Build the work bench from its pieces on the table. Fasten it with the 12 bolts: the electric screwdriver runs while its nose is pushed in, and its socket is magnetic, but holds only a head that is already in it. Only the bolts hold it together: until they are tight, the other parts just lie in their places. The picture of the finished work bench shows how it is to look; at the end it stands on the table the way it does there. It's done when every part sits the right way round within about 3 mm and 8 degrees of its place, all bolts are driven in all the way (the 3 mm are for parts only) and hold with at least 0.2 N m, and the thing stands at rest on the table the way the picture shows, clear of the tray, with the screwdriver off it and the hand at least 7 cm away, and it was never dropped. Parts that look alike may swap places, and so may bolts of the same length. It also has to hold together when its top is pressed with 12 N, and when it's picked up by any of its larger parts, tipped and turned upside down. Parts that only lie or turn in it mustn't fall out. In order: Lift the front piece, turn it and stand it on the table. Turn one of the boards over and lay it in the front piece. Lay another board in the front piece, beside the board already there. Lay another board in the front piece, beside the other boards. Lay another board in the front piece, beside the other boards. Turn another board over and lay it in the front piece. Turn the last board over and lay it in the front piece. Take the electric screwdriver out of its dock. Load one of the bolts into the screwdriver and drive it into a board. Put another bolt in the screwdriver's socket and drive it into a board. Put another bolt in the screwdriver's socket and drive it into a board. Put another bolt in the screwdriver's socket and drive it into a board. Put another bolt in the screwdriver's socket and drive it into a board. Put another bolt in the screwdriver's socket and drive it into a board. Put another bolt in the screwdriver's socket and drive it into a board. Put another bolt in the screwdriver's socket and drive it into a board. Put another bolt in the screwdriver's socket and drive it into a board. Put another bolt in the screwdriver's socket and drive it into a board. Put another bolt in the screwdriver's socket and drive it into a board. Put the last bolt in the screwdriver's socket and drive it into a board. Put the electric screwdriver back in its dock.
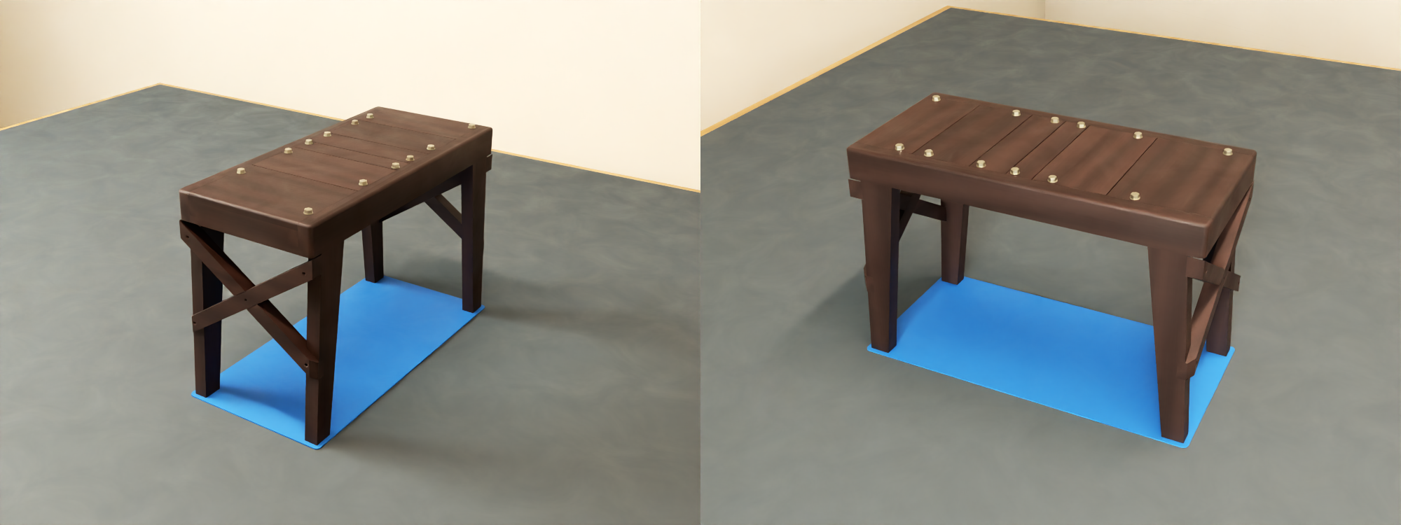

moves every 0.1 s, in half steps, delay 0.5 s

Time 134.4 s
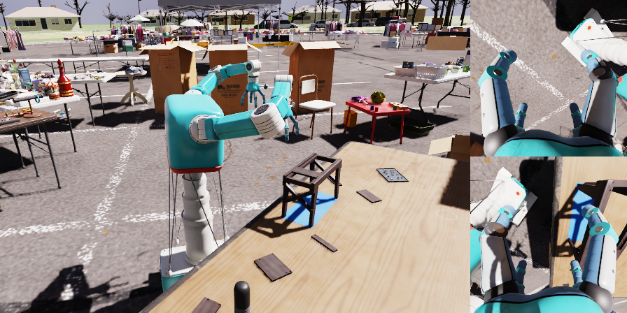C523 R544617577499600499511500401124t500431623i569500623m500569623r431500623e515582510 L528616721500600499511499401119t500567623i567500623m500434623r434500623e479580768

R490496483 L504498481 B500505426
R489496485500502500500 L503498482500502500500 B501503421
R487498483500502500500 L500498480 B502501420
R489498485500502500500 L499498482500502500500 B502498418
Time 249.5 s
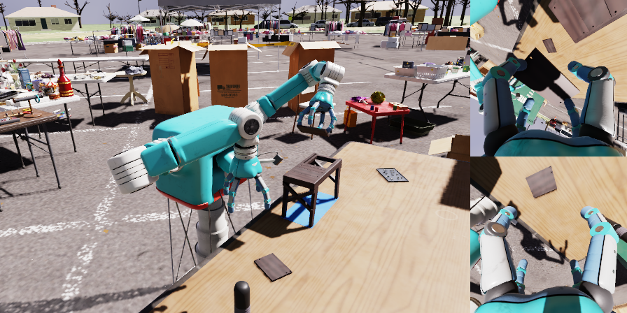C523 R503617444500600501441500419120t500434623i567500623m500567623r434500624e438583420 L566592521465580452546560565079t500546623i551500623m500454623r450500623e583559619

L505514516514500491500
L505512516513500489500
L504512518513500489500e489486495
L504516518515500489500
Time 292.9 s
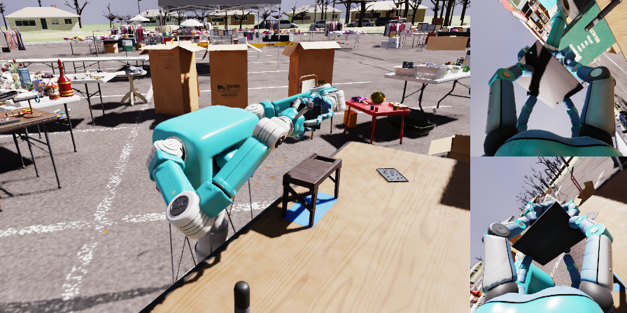C523 R551574495558501581499600500080t500453623i548500624m500547623r448500624e468615424 L555574501438501421500600501076t500547623i543500623m500457623r453500623e595583614

Lr503500501
hold
Lr504500501
hold
Lr504500500
Lr504500500
hold
Lr504500500
Lt500507500i508500500m500493500r497500500
Lt500515500i516500500m500484500r486500500
Ri461500489 Lt500518500i519500500m500481500r478500499
Lr477500499
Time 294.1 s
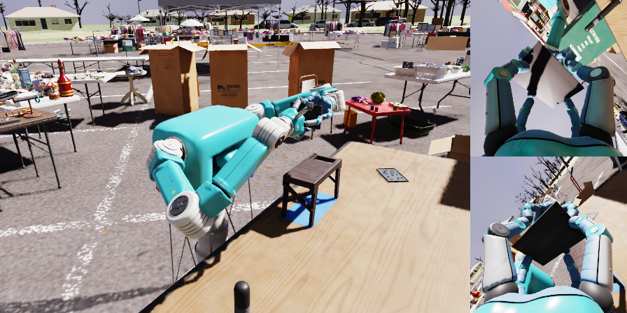C523 R551574495559501581499600500080t500453623i548500624m500547623r448500624e468615424 L555574501438501421500600501080t500547623i546500623m500454623r452500623e595583614

Lt500507500r483500498
Lr497500500
L499496502t500501500r503500500
Lr505500501
Lr503500500
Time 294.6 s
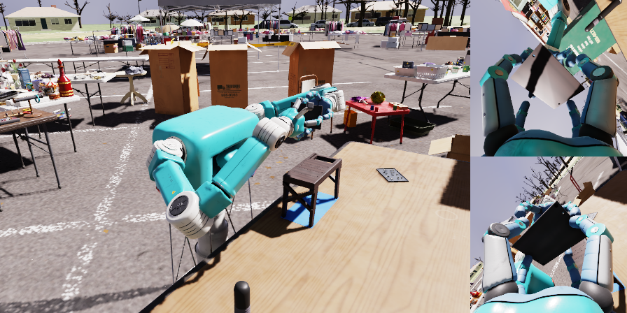C523 R551574495559501581499600500080t500453623i549500624m500547623r449500624e468615424 L555574501438501422500600501114t500564624i564500623m500436623r434500624e595583614

hold
hold
hold
hold
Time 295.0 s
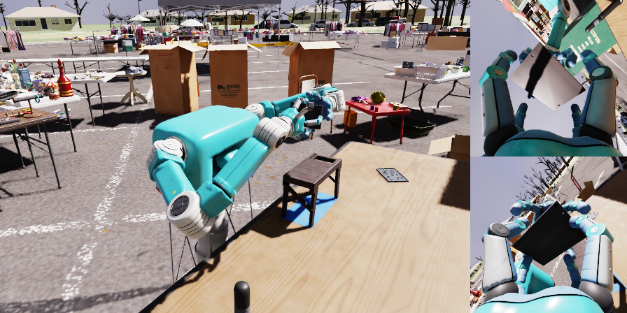C523 R551574495558501581499600500080t500453623i549500624m500547623r449500624e468616424 L555574501437501422500600501119t500567624i566500623m500434623r432500623e595583614

hold
L501496506
L504496508
L506496509
L504496508
hold
L496496499
L494496495
hold
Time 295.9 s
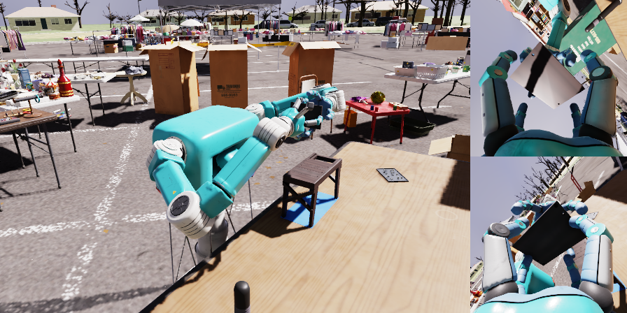C523 R551574495558501581499600500080t500453623i549500624m500547623r449500624e468616424 L556574502437501422500600501119t500567623i566500623m500434623r433500623e594583615

L496496499
hold
hold
hold
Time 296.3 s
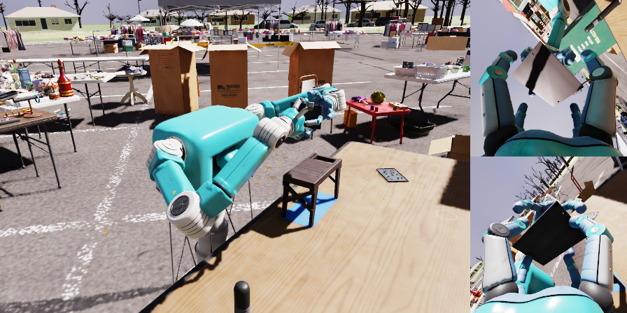C523 R551574495558501581499600500080t500453623i549500624m500547623r449500624e468616424 L556574502437501422500600501119t500567623i566500623m500434623r433500623e594583615

hold
Lt500492500i492500500m500508500r508500500
Lt500488500i488500500m500512500r512500500
Li488500500m500512500r512500500
Lt500493500i488500500m500512500r512500500
Lt500495500i495500500m500505500r510500500
Lt500496500i495500500m500505500r505500500
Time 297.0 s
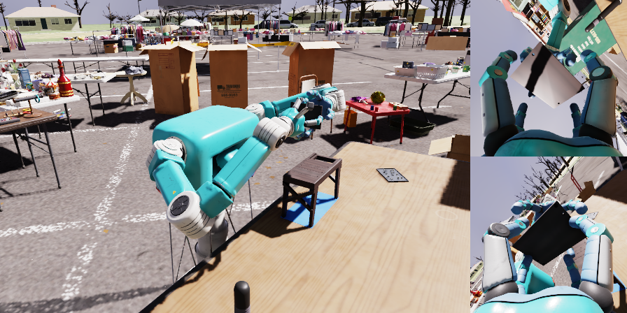C523 R551574495558501581499600500080t500453623i549500624m500547623r449500624e468616424 L555574501437501422500600501119t500567623i566500623m500434623r433500623e594583615

Lt500494500i496500500m500504500r504500500
Lt500503500r503500500
Lt500498500i490500500m500510500r511500500
Lt500495500i485500499m500515499r517500499
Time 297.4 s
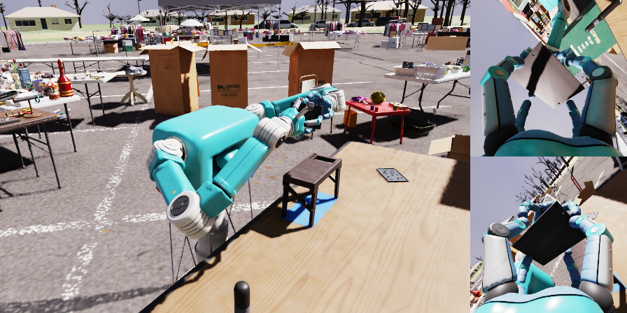C523 R551574495558501581499600500080t500453623i549500624m500547623r449500624e468616424 L555574501437501422500600501093t500554624i552500623m500448623r448500623e594583615

Lt500491500i484500498m500516498r519500498
Li489500498m500511498
Lt500500499i511500501m500490501r498500500
Rr543500489
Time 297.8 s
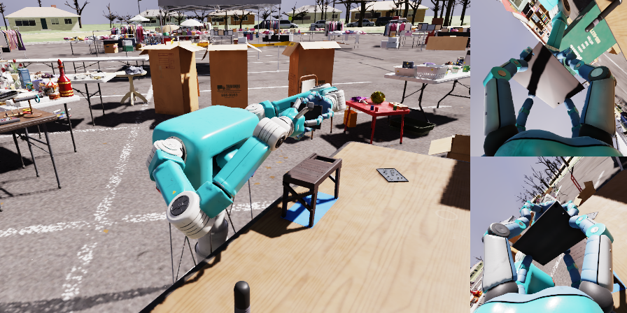C523 R551574495558501581499600500080t500453623i549500624m500547623r449500624e468616424 L555574501438501422500600501086t500552624i548500623m500452623r451500623e594583615

Li513500501m500487501r496500499
Ri462500489 Lt500501500
hold
hold
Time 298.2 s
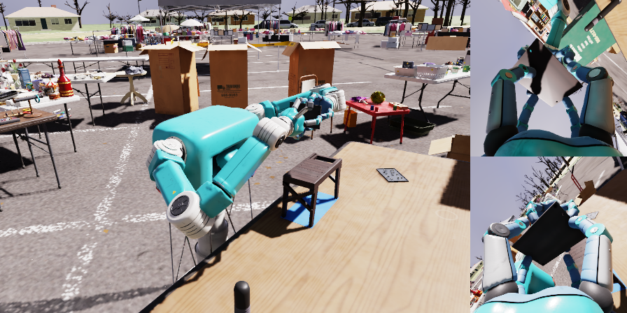C523 R550574496558501582499600500080t500453623i547500624m500547623r448500624e468616424 L556574501438501421500600501063t500544624i532500622m500468622r456500623e594583615

hold
Lr502500500
Lr502500501
hold
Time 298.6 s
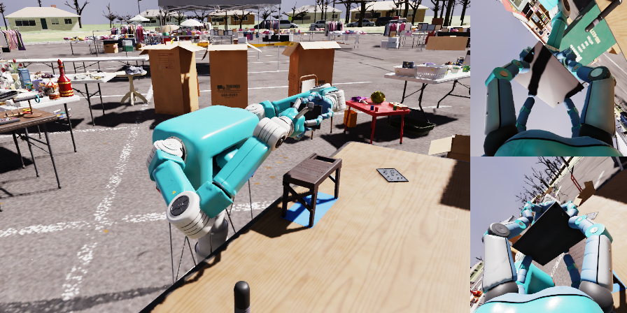C523 R551574495558501581499600500080t500453623i548500624m500547623r448500624e468616424 L555574502438501422500600501079t500547623i546500623m500454623r451500623e594583615

Ri463500489 Lr503500501
hold
Lr503500500
Lr503500500
hold
Lt500505500i505500500m500495500r498500500
Lt500514500i514500500m500486500r488500500
Lt500517500i519500500m500481500r478500499
Lt500513500r476500498
Lt500510500r488500499
Lr498500500
Lr503500501
Lt500499500i501500500m500499500
